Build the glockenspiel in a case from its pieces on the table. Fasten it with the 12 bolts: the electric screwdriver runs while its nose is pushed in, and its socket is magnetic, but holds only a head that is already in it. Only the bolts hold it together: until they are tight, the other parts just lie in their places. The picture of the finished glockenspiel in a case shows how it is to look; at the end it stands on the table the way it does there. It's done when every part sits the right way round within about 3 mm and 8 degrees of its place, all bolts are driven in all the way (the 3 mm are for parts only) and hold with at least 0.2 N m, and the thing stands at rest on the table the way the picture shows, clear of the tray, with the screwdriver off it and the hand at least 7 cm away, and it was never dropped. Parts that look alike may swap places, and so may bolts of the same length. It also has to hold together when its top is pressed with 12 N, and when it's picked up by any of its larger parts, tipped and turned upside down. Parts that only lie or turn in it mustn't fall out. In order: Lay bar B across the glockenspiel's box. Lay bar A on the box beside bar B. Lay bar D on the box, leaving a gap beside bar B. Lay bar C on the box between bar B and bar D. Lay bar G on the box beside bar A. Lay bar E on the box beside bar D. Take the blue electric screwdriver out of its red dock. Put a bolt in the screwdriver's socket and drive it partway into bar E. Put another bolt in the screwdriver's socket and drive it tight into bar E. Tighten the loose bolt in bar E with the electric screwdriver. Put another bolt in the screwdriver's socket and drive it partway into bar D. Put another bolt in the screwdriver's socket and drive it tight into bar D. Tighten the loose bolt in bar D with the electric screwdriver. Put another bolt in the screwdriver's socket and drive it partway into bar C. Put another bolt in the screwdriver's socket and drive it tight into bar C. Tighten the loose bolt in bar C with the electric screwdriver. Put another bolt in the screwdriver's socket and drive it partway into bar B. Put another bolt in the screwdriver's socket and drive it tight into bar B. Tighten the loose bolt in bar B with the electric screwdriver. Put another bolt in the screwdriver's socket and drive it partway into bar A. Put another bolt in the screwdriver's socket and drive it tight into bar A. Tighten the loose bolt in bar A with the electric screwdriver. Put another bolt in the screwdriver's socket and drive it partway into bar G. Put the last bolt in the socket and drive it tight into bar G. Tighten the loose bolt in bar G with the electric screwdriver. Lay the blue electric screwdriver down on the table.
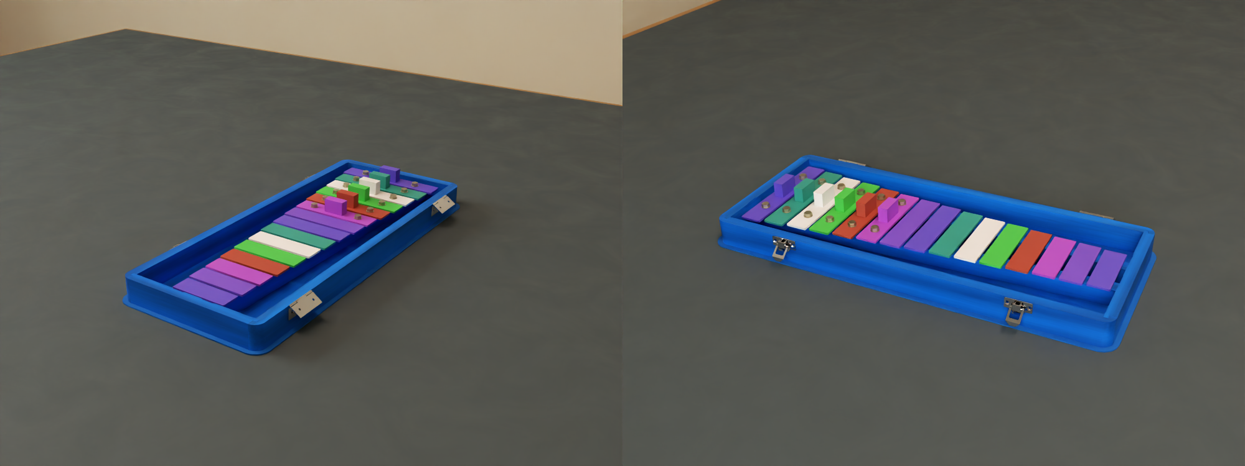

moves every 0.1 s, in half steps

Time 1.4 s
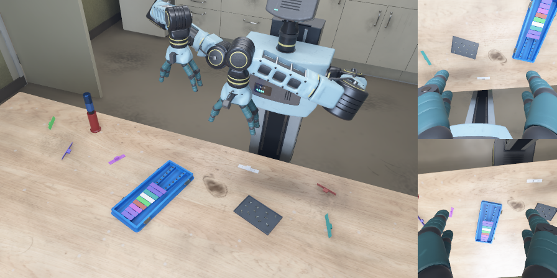C542 R476656495499600500590501456112t519434631i519566631m481566631r481434631e457626567 L524653443506600503410504543112t519566631i519434631m481434631r481566631e593627434

R503498501 L503498501
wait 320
E499500
E484494
E456485
E422473
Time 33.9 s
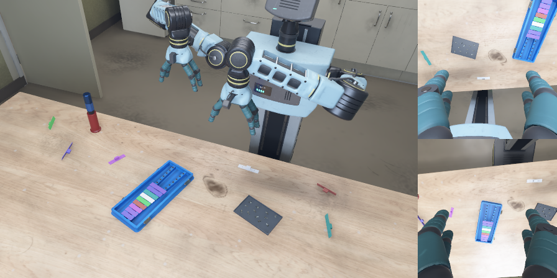C542 R476656495499600500590501456112t519434631i519566631m481566631r481434631e457626567 L524653443506600503410504543112t519566631i519434631m481434631r481566631e593627434

E394463
L504500502 E379457
E381458
E400465
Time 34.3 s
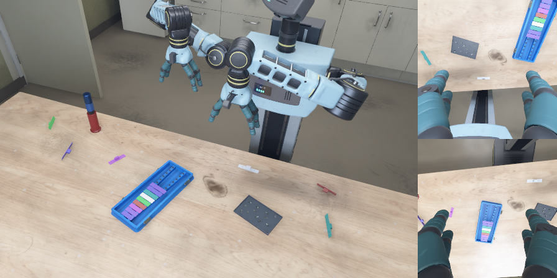C542 R476656495499600500590501456112t519434631i519566631m481566631r481434631e457626567 L524653443506600503410504543112t519566631i519434631m481434631r481566631e593627434

E434477
hold
hold
hold
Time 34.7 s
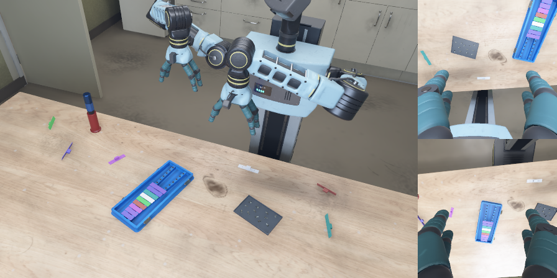C542 R476656495499600500590501456112t519434631i519566631m481566631r481434631e457626567 L524653443506600503410504543112t519566631i519434631m481434631r481566631e593627434

hold
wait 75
E506500
E524500
E551500
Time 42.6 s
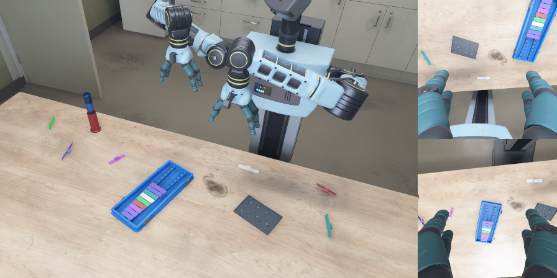C542 R476656495499600500590501456112t519434631i519566631m481566631r481434631e457626567 L524653443506600503410504543112t519566631i519434631m481434631r481566631e593627434

E582500
E610500
E633500
E650500
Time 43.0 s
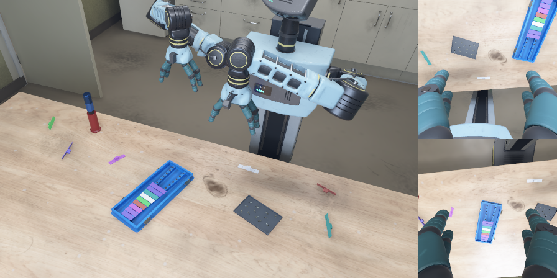C542 R476656495499600500590501456112t519434631i519566631m481566631r481434631e457626567 L524653443506600503410504543112t519566631i519434631m481434631r481566631e593627434

E658500
E658500
E649500
E632500
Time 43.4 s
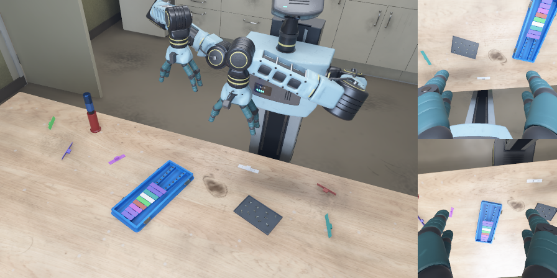C542 R476656495499600500590501456112t519434631i519566631m481566631r481434631e457626567 L524653443506600503410504543112t519566631i519434631m481434631r481566631e593627434

E608500
E578500
E546500
hold
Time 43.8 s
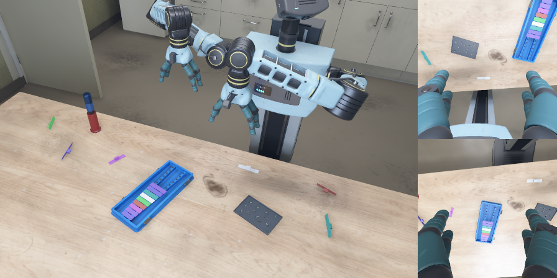C542 R476656495499600500590501456112t519434631i519566631m481566631r481434631e457626567 L524653443506600503410504543112t519566631i519434631m481434631r481566631e593627434

hold
hold
hold
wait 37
E490502
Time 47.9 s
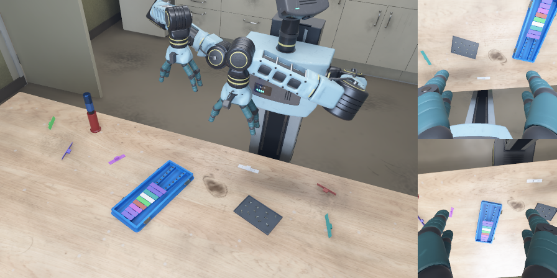C542 R476656495499600500590501456112t519434631i519566631m481566631r481434631e457626567 L524653443506600503410504543112t519566631i519434631m481434631r481566631e593627434

E465509
E432518
E401527
E381532
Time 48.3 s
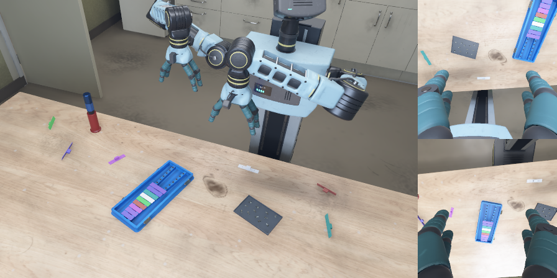C542 R476656495499600500590501456112t519434631i519566631m481566631r481434631e457626567 L524653443506600503410504543112t519566631i519434631m481434631r481566631e593627434

E378532
E392528
E422521
hold
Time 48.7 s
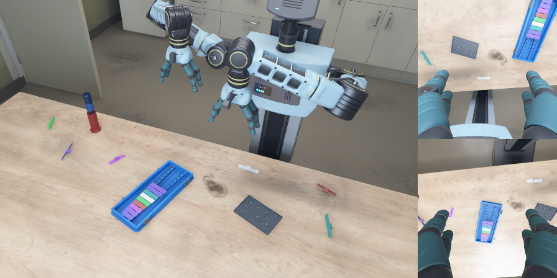C542 R476656495499600500590501456112t519434631i519566631m481566631r481434631e457626567 L524653443506600503410504543112t519566631i519434631m481434631r481566631e593627434

hold
hold
hold
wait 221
L503494501
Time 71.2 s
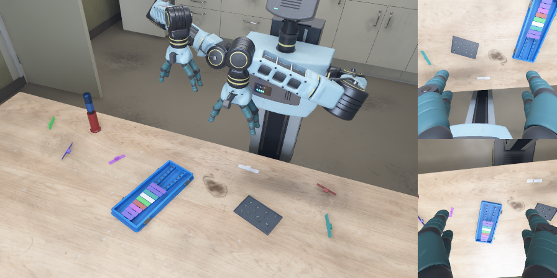C542 R476656495499600500590501456112t519434631i519566631m481566631r481434631e457626567 L524653443506600503410504543112t519566631i519434631m481434631r481566631e593627434

L503476501e500480509
L508454498e506460517
L527438492e524444520
L551440485e550440512
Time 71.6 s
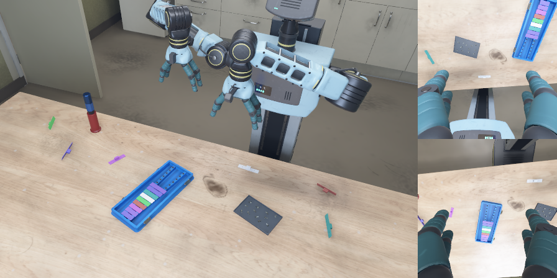C542 R476656495499600500590501456112t519434631i519566631m481566631r481434631e457626567 L526646443506600503410504543112t519566631i519434631m481434631r481566631e594622436

L578472477e583448499
L598510470e605470484
L610540467
L614552465
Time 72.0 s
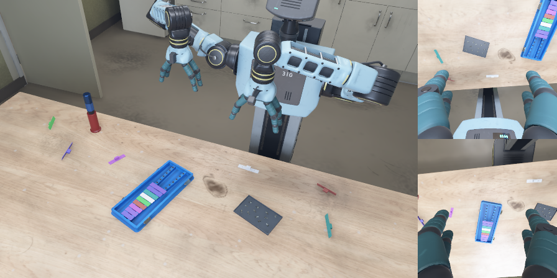C542 R476656495499600500590501456112t519434631i519566631m481566631r481434631e457626567 L541647438505600502410504543112t519566631i519434631m481434631r481566631e610616435

L615558467
L613558468
L613560468
L615560467e614544498
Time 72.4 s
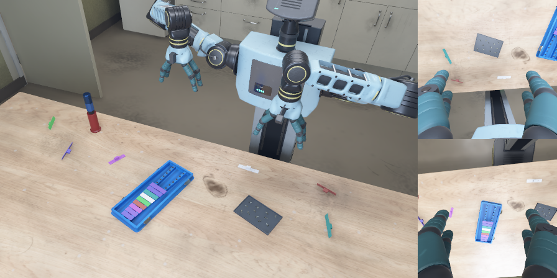C542 R476656495499600500590501456112t519434631i519566631m481566631r481434631e457626567 L560657432505600503410503543112t519566631i519434631m481434631r481566631e629623430

L615560467
L616560466
L615560467
L614560465
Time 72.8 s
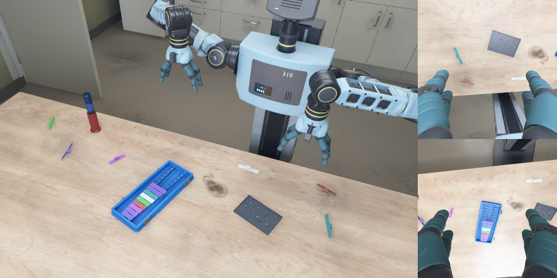C542 R476656495499600500590501456112t519434631i519566631m481566631r481434631e457626567 L578667426505600503410503543112t519566631i519434631m481434631r481566631e648631432

L613560463
L613560463
L614560465
L614560465
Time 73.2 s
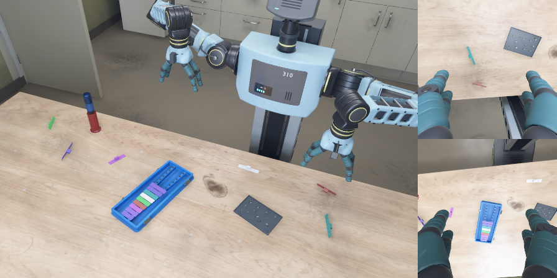C542 R476656495499600500590501456112t519434631i519566631m481566631r481434631e457626567 L597677420505600503410503543112t519566631i519434631m481434631r481566631e664641439

L610560467
L604556467
L589546474
L569534481
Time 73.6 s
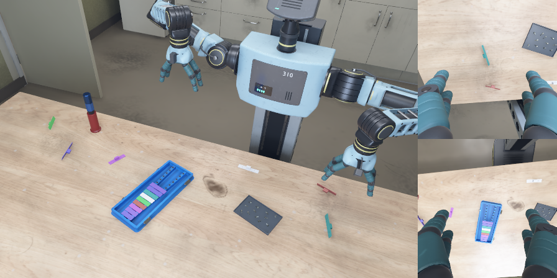C542 R476656495499600500590501456112t519434631i519566631m481566631r481434631e457626567 L613685414505600503410503543112t519566631i519434631m481434631r481566631e675648450

L543520489
hold
hold
hold
hold
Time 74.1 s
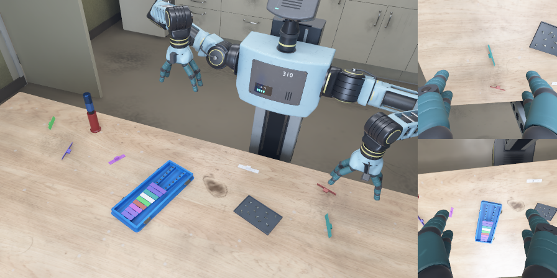C542 R476656495499600500590501456112t519434631i519566631m481566631r481434631e457626567 L617687413506600503410504543112t519566631i519434631m481434631r481566631e678650453

hold
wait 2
R498504501499498498500
R495512498497494495500
R489524496495486489500e489532505
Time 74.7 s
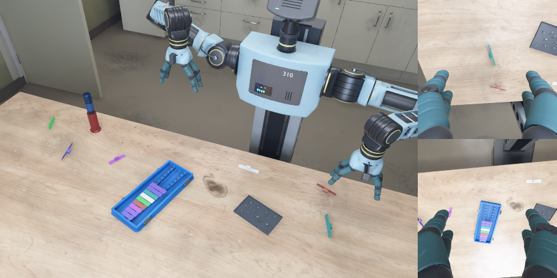C542 R476657495500600500590499457112t519434631i519566631m481566631r481434631e456627567 L617687413506600503410504543112t519566631i519434631m481434631r481566631e678650453

R485538492491478485500e483550506
R484552485488468479500e478566504
R491566476486458475500e473582495
R502580466483448473500e472598482
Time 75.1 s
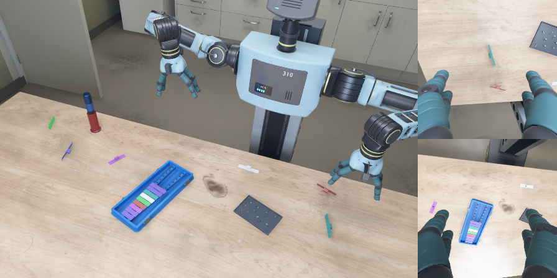C542 R474666491514599494596485476112t519434631i519566631m481566631r481434631e453637568 L617687413506600503410504543112t519566631i519434631m481434631r481566631e678650453

R520592453478436473500e471610467
R544600442474422472500e474618448
R572604431469408472500e477620427 L501500502e500498500
R603604423465396477500e484616404
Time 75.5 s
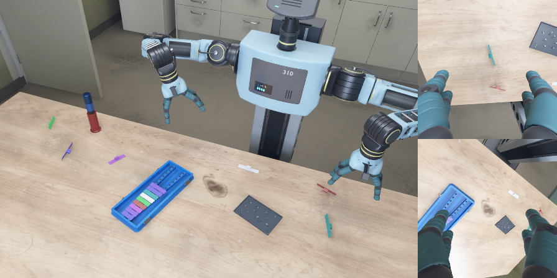C542 R483682481534594491592469523112t519434631i519566631m481566631r481434631e448656561 L616687413506600503410504543112t519566631i519434631m481434631r481566631e678649453

R636598422460384481500e493604380
R663590429457374487500e502586362
R681582444455366492500e514564350
R690576467453360498500e526544342
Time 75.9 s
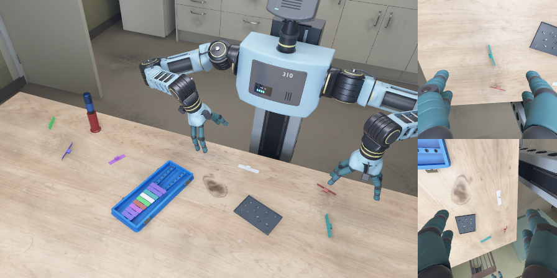C542 R512697471545589499550476583112t519434631i519566631m481566631r481434631e448672539 L616687413506600503410504543112t519566631i519434631m481434631r481566631e678650453

R687572490453358504500e537522342
R673572512455358508500e548502348
R651572531459362512500e555484358
R622572545464368517500e557470372
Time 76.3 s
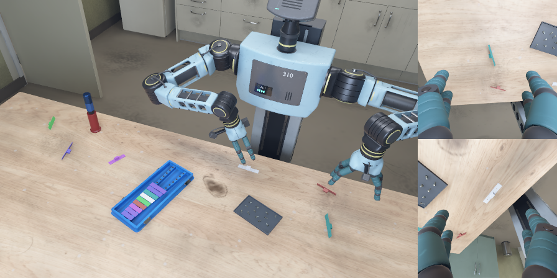C542 R541709475536593511473499596112t519434631i519566631m481566631r481434631e455674513 L617687413506600503410504543112t519566631i519434631m481434631r481566631e678650453

R592572550469378519500e559462389
R561570551473392519500e556460408
R537564547478406519500e551460425
R519554540483424517500e544464442
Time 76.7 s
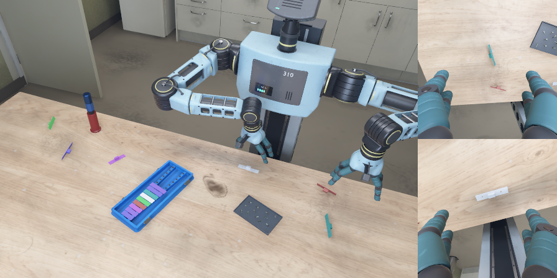C542 R550722485517598514422505562112t519434631i519566631m481566631r481434631e465668496 L617687413506600503410504543112t519566631i519434631m481434631r481566631e678650453

R505542531489442514500
R501528522493460510500e524480471
R500516513496478506500
R499506507
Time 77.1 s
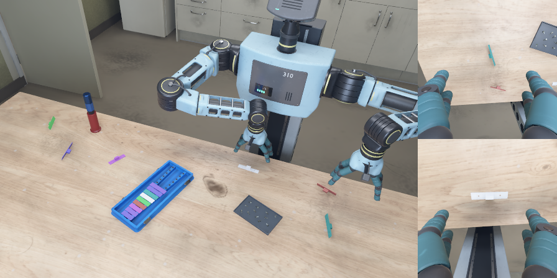C542 R550727489508599513410502543112t519434631i519566631m481566631r481434631e469665490 L617687413506600503410504543112t519566631i519434631m481434631r481566631e678650453

hold
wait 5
Rt500501500i500499500m500499500r500501500
R499508503t500512500i500488500m500488500r500512500
R499520503
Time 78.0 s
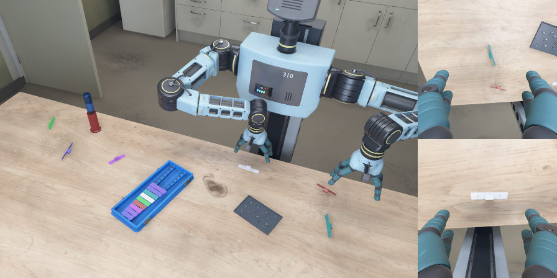C542 R550727489508599513410502543109t519438632i519563632m481563632r481437632e470664490 L617687413506600503410504543112t519566631i519434631m481434631r481566631e678651453

R499540503t500511500i500489500m500489500r500511500
R497556503t500511499i500490499m500490499r500510499
R497560503t500511497i500489499m500489499r500511499
R497552503t500511491i500489494m500489494r500511494
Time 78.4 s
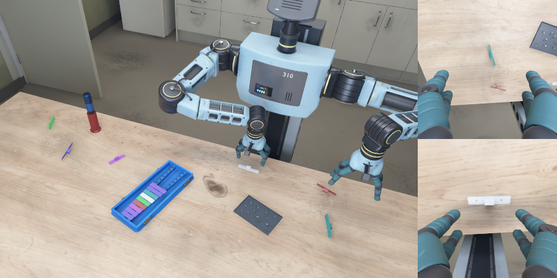C542 R549735489508599513410502543079t519454630i519549631m481548631r481452631e470668490 L617687413506600503410504543112t519566631i519434631m481434631r481566631e678651453

R499536503t500517483i500487487m500487487r500513487
Rt500515484i500484483m500484483r500516483
R499508503t500511488i500486485m500486485r500514485
Rt500508493i500490489m500490489r500510489
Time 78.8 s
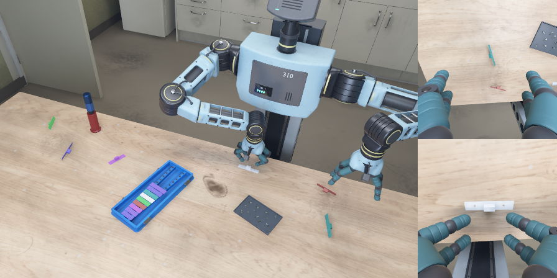C542 R549740489508599513410502543043t519472613i519531616m481531616r481469616e471670490 L617687413506600503410504543112t519566631i519434631m481434631r481566631e678651453

Rt500502497i500492493m500492493r500508493
Rt500503498i500498497m500498497r500502497
Ri500497498m500497498r500502498e500508504
Rt500503499i500498499m500498499r500502499
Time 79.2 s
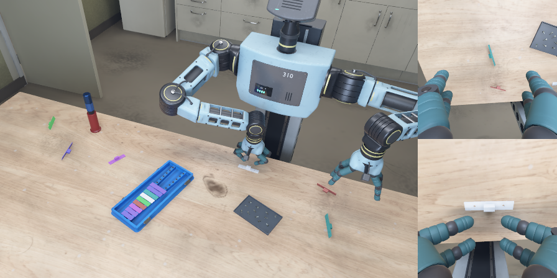C542 R549740489508599513410502543032t519476609i519525610m481525610r481475610e471671491 L617687413506600503410504543112t519566631i519434631m481434631r481566631e678651453

Rt500506497i500492496m500492496r500508496
Rt500500501i500499500m500499500r500501500
Rt500498501
hold
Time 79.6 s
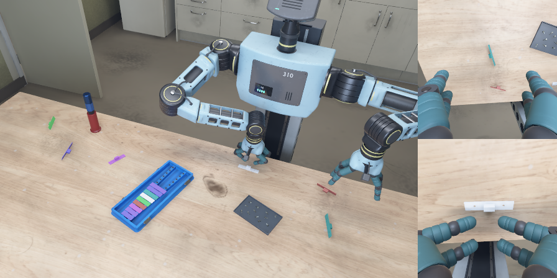C542 R549740489508599513410502543027t519478609i519521608m481521608r481478608e471671491 L617687413506600503410504543112t519566631i519434631m481434631r481566631e678650453

hold
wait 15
R499506503
R498520505
R496534506497498499500
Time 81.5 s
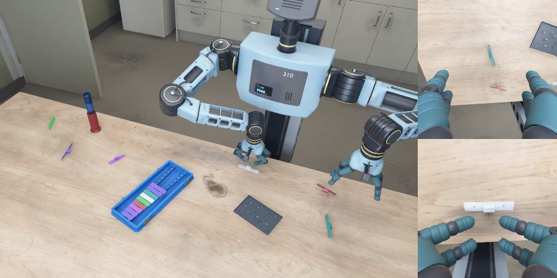C542 R549741489508599513410502543030t519477609i519523609m481523609r481477609e471672491 L617687413506600503410504543112t519566631i519434631m481434631r481566631e678650453

R496542506
R495540504t500501499i500498499m500498499r500502499
R497534503t500503499i500495498m500495498r500505498
R497524503t500504498i500494497m500494497r500506497
